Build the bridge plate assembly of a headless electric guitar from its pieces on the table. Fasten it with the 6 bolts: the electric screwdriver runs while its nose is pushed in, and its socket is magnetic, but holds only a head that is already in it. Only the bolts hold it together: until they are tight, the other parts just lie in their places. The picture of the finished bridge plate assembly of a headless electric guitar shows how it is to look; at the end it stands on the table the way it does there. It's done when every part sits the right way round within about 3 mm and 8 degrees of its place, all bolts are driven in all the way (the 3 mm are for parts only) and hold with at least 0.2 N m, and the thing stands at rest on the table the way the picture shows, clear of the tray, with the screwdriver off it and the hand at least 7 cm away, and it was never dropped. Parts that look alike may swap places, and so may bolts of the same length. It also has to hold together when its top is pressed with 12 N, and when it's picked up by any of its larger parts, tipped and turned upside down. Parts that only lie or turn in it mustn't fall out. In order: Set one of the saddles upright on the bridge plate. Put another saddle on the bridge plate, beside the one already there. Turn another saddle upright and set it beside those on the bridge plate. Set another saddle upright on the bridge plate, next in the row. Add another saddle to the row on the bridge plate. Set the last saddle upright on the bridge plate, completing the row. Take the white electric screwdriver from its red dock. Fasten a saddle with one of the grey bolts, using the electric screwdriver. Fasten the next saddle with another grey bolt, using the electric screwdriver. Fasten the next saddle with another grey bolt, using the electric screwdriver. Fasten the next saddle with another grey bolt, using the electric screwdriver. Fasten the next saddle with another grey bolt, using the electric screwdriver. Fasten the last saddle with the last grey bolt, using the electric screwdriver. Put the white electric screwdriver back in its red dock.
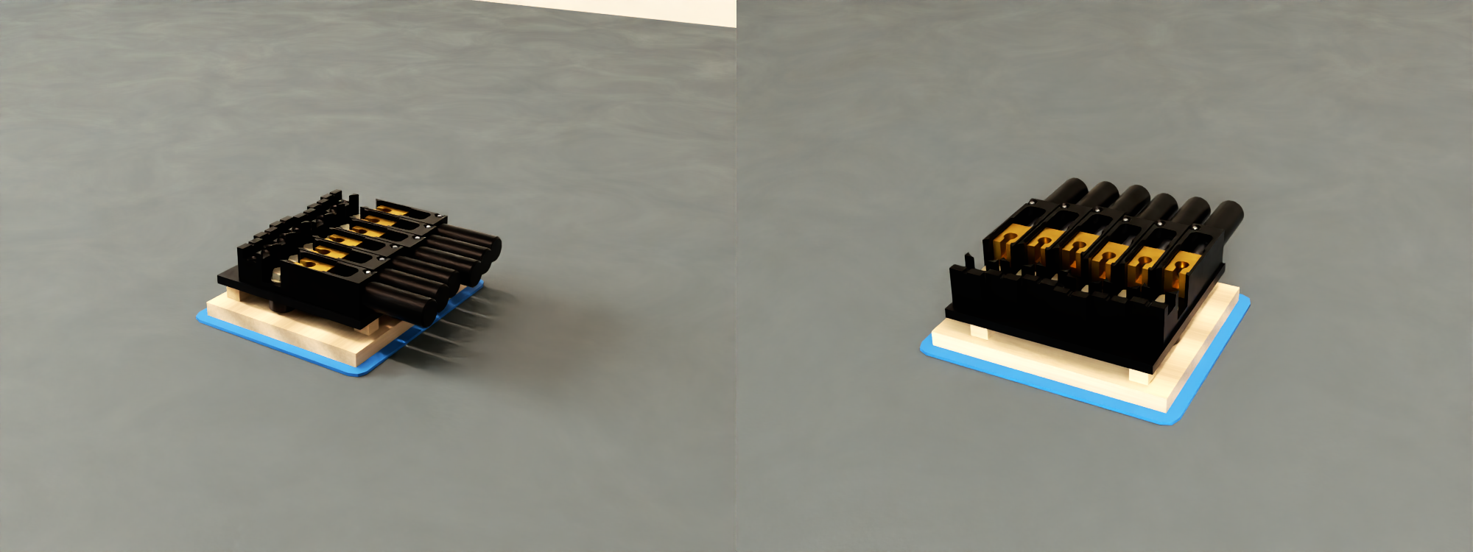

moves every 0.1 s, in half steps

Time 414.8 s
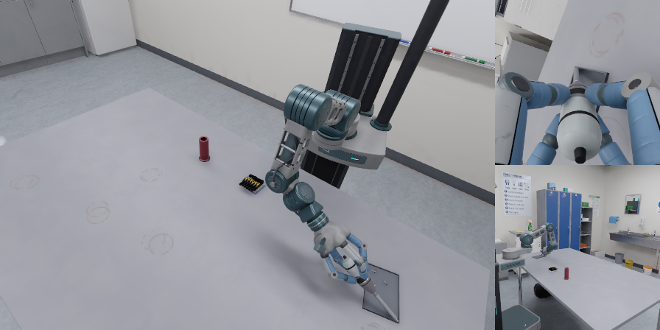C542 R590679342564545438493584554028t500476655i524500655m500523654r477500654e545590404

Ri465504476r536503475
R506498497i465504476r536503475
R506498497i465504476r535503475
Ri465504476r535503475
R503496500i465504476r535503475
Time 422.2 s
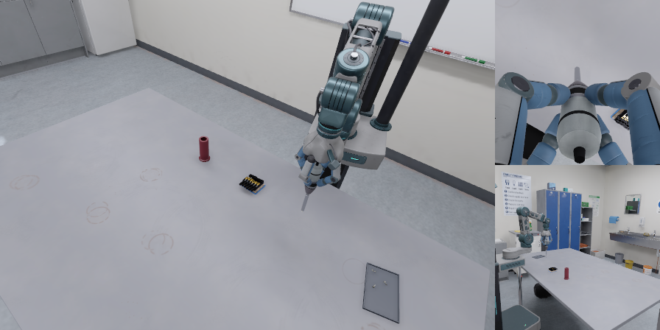C542 R558639392500600499429500571028t500476655i524500655m500523654r477500654e588551454

R440502578i465504475r535504475
R440504578i465504475r535504475
R440506578i465504475r535504475e487504537
R441506576i465504475r535504475
R438506576500498500500i465504475r535504475
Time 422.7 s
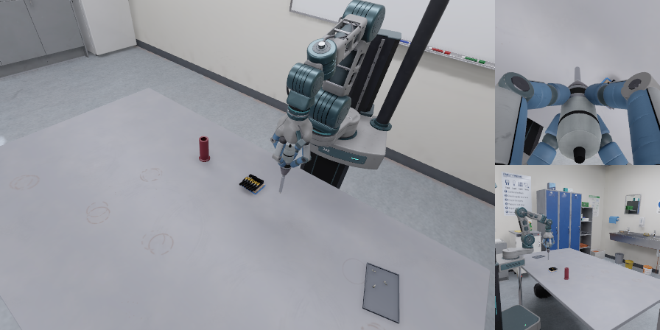C542 R541641415500600499429501571028t500476655i524500655m500523654r477500654e586552465

R438506576i465504475r535504475
R438506579i465504475r535504475
R440508578i465504475r535504475
R441510576i465504475r535504475
R449518564i465504475r535504475
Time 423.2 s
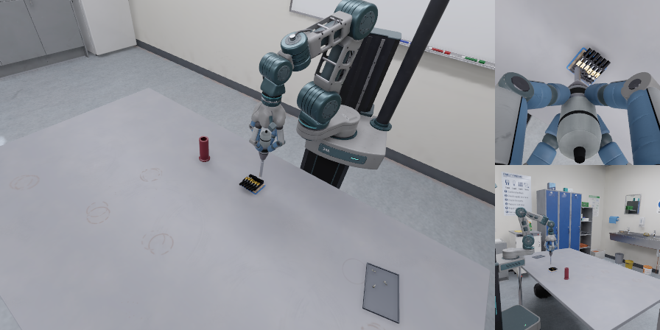C542 R526644434500600499429501570028t500476655i524500655m500523654r477500654e582552470

R464532548i465504475r535504475
R481536526i465504475r535504475
R495528509i465504475r535504475
R500514500i465504475r535504475
R501504499i465504475r535504475
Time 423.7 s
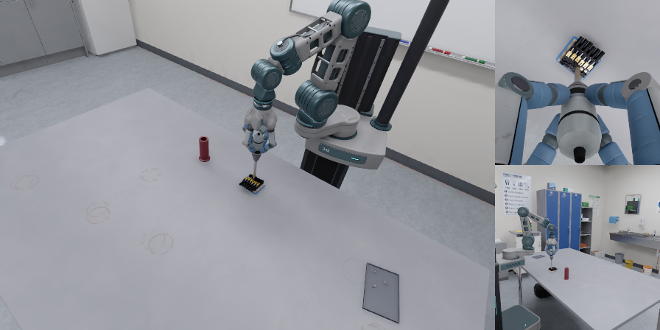C542 R520651440500600499429501570028t500476655i524500655m500523654r477500654e577551470

Ri465504475r535504475
Ri465504475r535504475
Ri465504475r535503475
Ri465504475r535503475
Ri465504475r535503475
Ri465504475r535503475
Ri465504475r535503475
Ri465504475r535503475
Ri465504475r535503475
Ri465504476r535503476
Ri465504476r535503476
Ri465504476r535503476
Ri465504475r535503476
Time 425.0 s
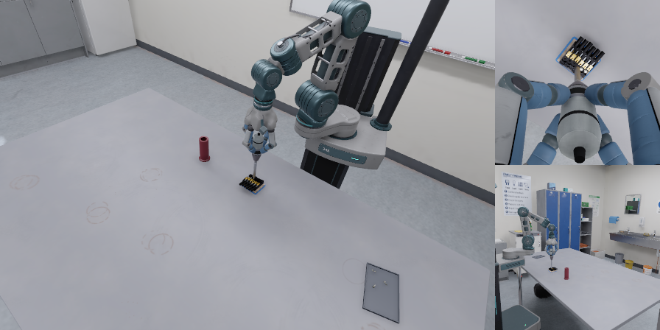C542 R520651440500600499429501570028t500476655i524500655m500523654r477500654e577551470

Ri465504475r535503476
Ri465504475r535503476
Ri465503476r535503476
Ri465503475r535503476
Ri465503475r535503476
Ri465503475r535503476
Ri465503475r535503476
Ri465503475r535503476
Ri465503475r535503476
R500502500i465503475r535503476
R500504500i465503475r535503476
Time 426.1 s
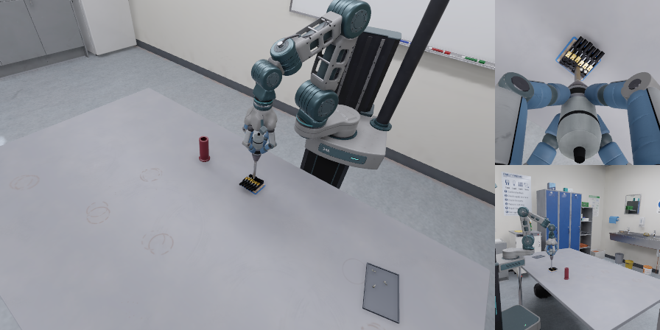C542 R520652440500600499429501570028t500476655i524500655m500523654r477500654e576551470

R500506500i465503475r535503476
R501506501i465503475r535503476
R501504501i465503475r535503476
Ri465503475r535503476
R500500500i465503475r535503476
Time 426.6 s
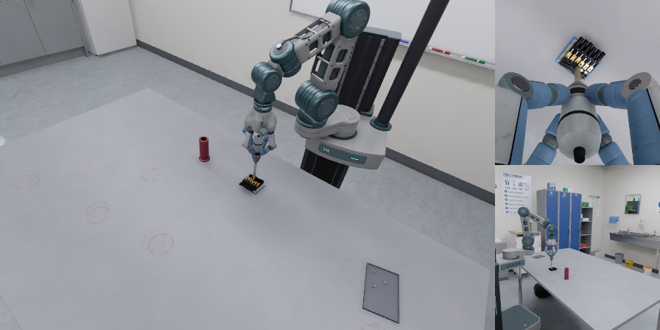C542 R520653440500600499429501570028t500476655i524500655m500523654r477500654e576551469

R500502500i465503475r535503476
R500502500i465503475r535503476
R500502500i464503475r535503476
R500504500i464503475r535503476
R500504500i465503475r535503476
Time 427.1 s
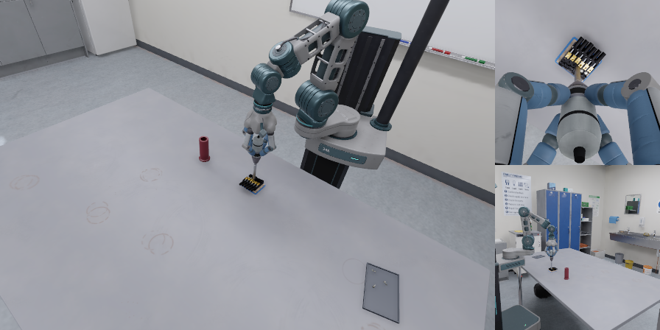C542 R520654440500600499429501570028t500476655i524500655m500523654r477500654e575551469

R500502500i465503475r535503476
R500498500i464503475r535503476
Ri464503475r535503476
Ri464503475r535503476
Ri464503475r535503476
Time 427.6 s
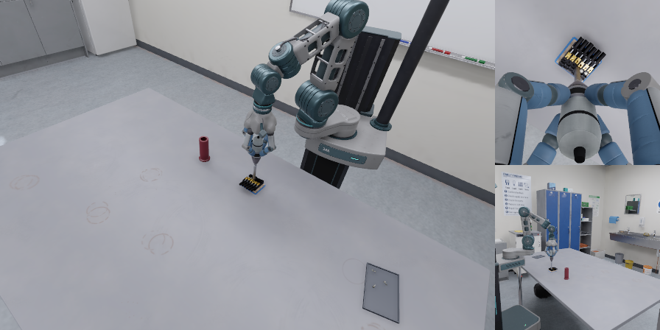C542 R520655440500600499429501570028t500476655i524500655m500523654r477500654e575551469

Ri464503475r535503476
Ri464503475r535503476
Ri464503475r535503476
Ri464503475r535503476
Ri464503475r535503476
